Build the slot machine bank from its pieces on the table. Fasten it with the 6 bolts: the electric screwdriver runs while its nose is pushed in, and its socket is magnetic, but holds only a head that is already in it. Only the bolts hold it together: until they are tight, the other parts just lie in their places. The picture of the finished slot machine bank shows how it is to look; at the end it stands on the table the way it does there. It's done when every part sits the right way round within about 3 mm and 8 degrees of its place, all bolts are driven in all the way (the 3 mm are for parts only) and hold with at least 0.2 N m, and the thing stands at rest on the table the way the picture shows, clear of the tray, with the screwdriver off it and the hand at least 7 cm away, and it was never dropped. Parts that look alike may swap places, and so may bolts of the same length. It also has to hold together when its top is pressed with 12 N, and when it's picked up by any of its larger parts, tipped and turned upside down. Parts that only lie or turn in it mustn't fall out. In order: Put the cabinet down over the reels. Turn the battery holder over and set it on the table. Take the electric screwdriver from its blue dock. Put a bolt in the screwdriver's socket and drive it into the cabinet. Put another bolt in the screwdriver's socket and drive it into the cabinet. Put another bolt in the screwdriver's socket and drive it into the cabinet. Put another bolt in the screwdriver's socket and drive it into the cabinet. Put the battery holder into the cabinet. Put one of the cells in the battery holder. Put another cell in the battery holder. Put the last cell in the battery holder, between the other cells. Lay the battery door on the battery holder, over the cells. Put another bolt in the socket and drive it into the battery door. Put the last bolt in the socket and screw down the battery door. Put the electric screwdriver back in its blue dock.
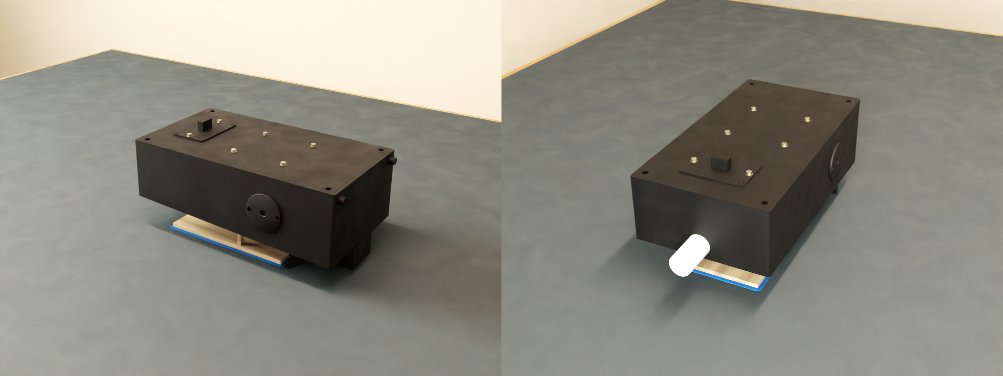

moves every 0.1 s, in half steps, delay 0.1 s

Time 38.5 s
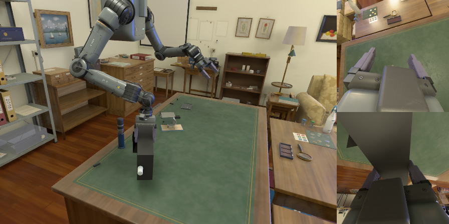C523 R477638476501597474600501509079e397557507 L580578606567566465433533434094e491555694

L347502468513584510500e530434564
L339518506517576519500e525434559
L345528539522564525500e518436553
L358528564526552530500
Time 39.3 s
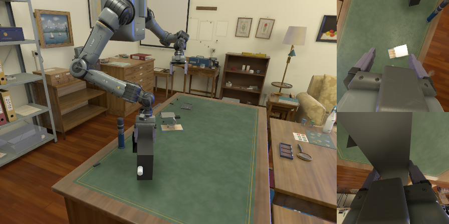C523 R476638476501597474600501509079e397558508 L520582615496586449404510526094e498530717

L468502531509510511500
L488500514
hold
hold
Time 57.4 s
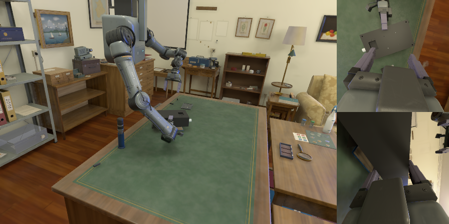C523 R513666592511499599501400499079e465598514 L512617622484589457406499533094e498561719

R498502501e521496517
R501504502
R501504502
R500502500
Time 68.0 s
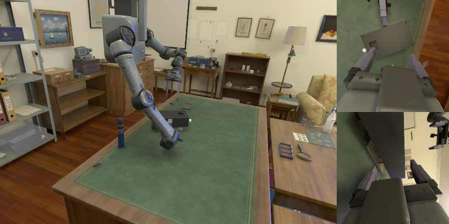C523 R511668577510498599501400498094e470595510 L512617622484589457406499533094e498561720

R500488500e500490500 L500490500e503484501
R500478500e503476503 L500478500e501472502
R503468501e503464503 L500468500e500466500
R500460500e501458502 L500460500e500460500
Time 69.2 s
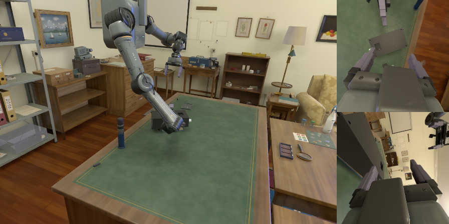C523 R512637577508497600501400496094e470573510 L511586623484588456406500533094e501532721

R496432502e502368495 L499438498e477426486
R495438504e501364493 L500444500e471432484
R493446503e502364495 L502450499e471438482
R494452502e503368497 L501460497e470446480
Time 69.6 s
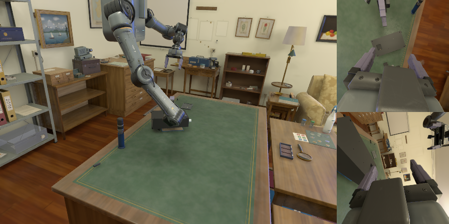C523 R512624577506495600501400495094e470563510 L511572623484588456406500533094e502519722

R495462504e503376497 L501470497e468456481
R495474504e503390497 L499478498e469466483
R494486502e502408495 Le471476484
Re501428493 Le477486486
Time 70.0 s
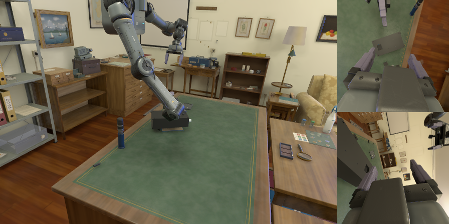C523 R512617577508496600501400496094e470553511 L511566622484588456406500533094e501511721

R498498501e499448494 L502500499e482492488
hold
L500500500
hold
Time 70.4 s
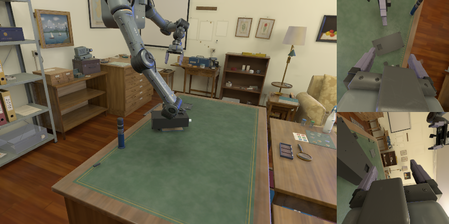C523 R511617577510498599501400498094e471544510 L512566622484589457406499534094e498509720

B501503498
B503511494
B507523488
B510534482
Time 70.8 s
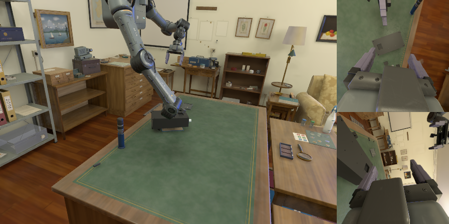C523 R512617578511499599501400498094e470545511 L513566624483589457406499535094e500510721

B513544476
B516551472
B518557470
B519559468
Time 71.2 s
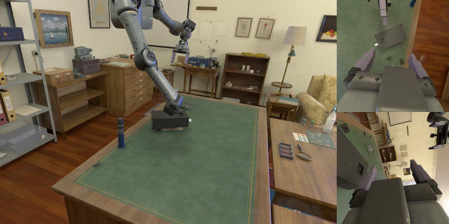C523 R520617592519498598501400498094e473545526 L525566637480589458409499542094e517510733

B519559467
B518557468
B516553471
B514546475
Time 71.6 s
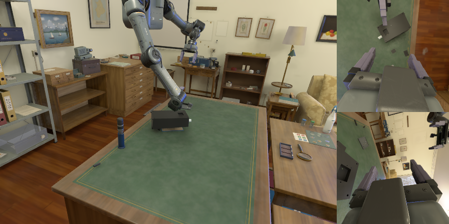C523 R532617608529498596500400498094e478545548 L541566653476589460414499551094e544510749

B512538480
B509527485
B505516491
hold
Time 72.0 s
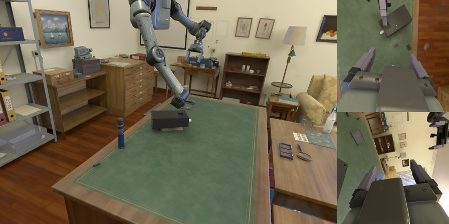C523 R540617617534498594500400498094e483545561 L552566661474589462417499556094e562510758

hold
hold
hold
hold
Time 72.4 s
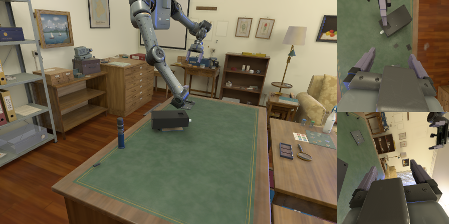C523 R540617617534498594500400498094e484545562 L551566661474589462417499556094e563510759

hold
hold
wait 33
R499500498500500504500 L498506501500498500475
R500500489498502516500e465504485 L495524498504496500500e503500497
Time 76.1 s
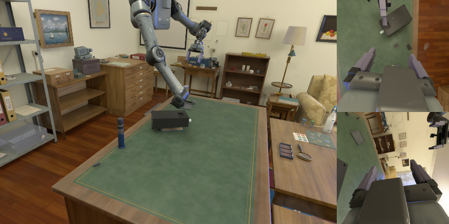C523 R540617617534499594501400498094e484545562 L552566661474589462417499556094e563510759

R499498477496506530500 L489546496509492501500e509500490
R497496462493510544500e405506467 L486566493511486500500e507508486
R498494455491514556500 L485582496513484499500
R499494446491520560500 L481592497513482501500
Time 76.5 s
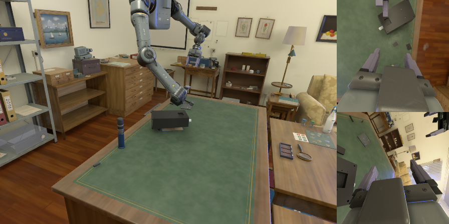C523 R540616611538512592528404501094e471546557 L549578660477591466413496548069e564511757

R500494444493524560500 L479594496514480498500
R497494447495526559500 L477592497514480498500
R497492447496530556500 L479592496514482498500
R498492449495534554500 L481592497514480498500
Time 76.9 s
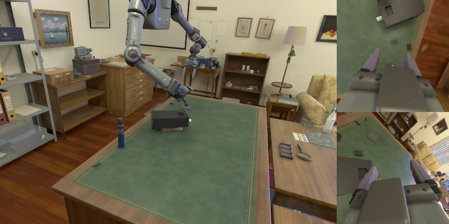C523 R539614599544536583568427496094e452545554 L544599659481594473407491535069e560521751

R498492449496538552500 L481592495514480496500
R499492448497540549500 L479592496514480496500
R497494447499544548500 L479594496512480497500
R499492446497546545500 L479594496511480495500
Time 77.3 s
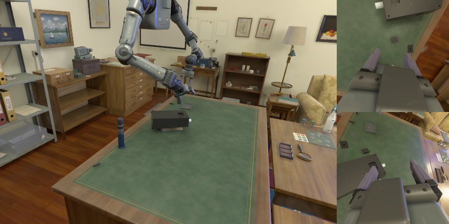C523 R538612587548556568587458474094e441543554 L540620659486597481402490519069e554531744

R497492447498548542500 L479594496513480494500
R499492446500552539500e475500513 L481594495513480494500
R498492444500554535500 L482594495511480495500
R497490447498556531500 L480592498511480495500
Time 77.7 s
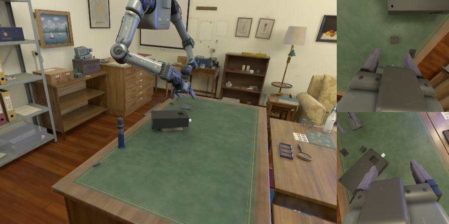C523 R537610576550572548579485441094e434542555 L535642658492599489400492503069e547540737

R496490445499558529500 L481590495510480493500
R496490445500558524500 L478592494510480493500
R496490445501560522500 L481590495510480493500
R495490443499562518500 L483588496507486495500
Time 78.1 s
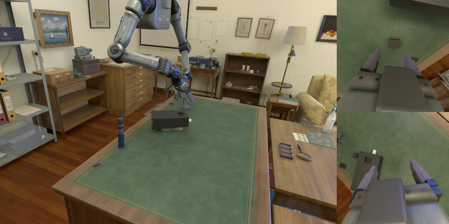C523 R537607564550583525547498412094e430542558 L530663657497600497401497487069e539548725

R498488444499562513500e488512533 L492576497505490496500
R498488444499564509500 L498552501
R496488445498564505500 L500530500
R495488448498560501500 L499518503
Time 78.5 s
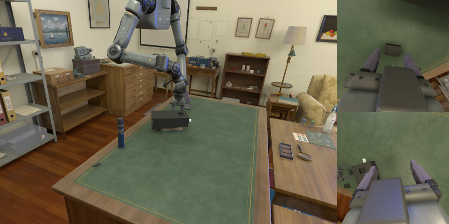C523 R536605551549587501499501400094e427544565 L529677656500600500402500480069e532552712

R497490451497554499500 L498510501
R498492466497538499500 L499504498
R498494481499522498500 L502502499
R500496489499512498500
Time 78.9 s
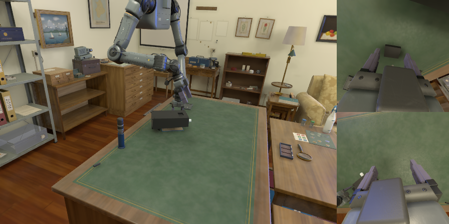C523 R535603542546587483465500406094e426546571 L529679656500600500402500480069e530552709

R501498493499506498500
R501500497499504498500
R499500498
hold
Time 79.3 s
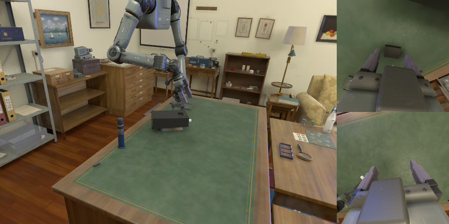C523 R535603540546587480460501408094e425546573 L529679656500600500402500480069e530552709

hold
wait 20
L500504500
L501516502
L501526502
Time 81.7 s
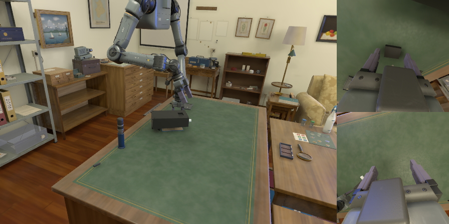C523 R535602540546587480460500408094e425546573 L529680656500600500402500480069e530553709

L500524500
L503516501
L503512501
hold
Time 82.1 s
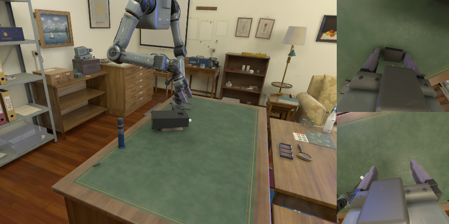C523 R535602540546587480460500408094e425546573 L529685657500600500402500480069e528553703

R500500500 L499502498
L501500502500498500460
L500500500500498500460
L500500500500500500460
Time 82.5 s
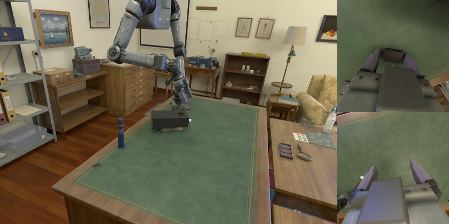C523 R535603540546587480460500408094e425546573 L529685657500600500402500480069e527553701

hold
L500500500500500500460
L500500500500500500490
L500500500500500500490
L500500500500500500490
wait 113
R499500503500500500460 L500498500
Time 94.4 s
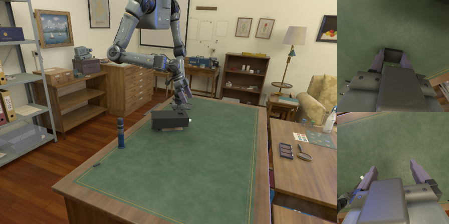C523 R535603540546587480460500408094e425546573 L529685657500600500402500480046e527553701

R488504518501496497460 L500480500
R476510534502490495460 L500460500e528494551
R462516558505484491500 L501446497495502504500
R455516574508478488500 L505434487488504512500
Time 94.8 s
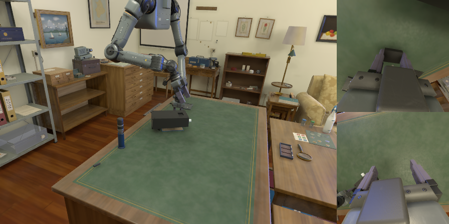C523 R532604546549585484465503406090e421545574 L529679656499600499402499480046e530553707

R463514586516468487460 L514422477475504522500
R478510595525456487460 L522414465463506531500
R492504593531452487460 L525406461454504535500
R499498590534450488460 L519400463449502533500
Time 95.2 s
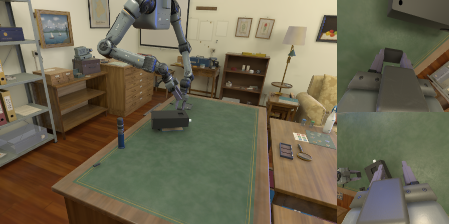C523 R525606566559580511492519402043e411539575 L532661650481596478403478486046e539548723

R504494585537450484472 L514396468445500530500
R507490582538454482500 L514394468442498527500e515470561
R508488579539456479500 L512394473440496523500
R509486577540458476500 L512396477440494522500
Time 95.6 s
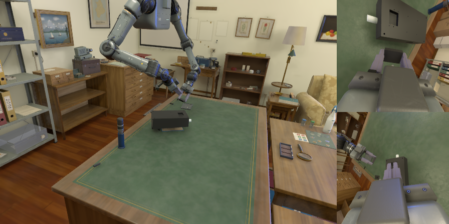C523 R525605584557564552530542415005e416540566 L535639643463573443411455500046e544542737

R510484574542460471500 L513396479437492521500
R512482573543464468500 L514396481438492518500
R511480576544470466500e582516473 L513394486437492516500
R509480572542474467500e584508468 L513398484438494513500
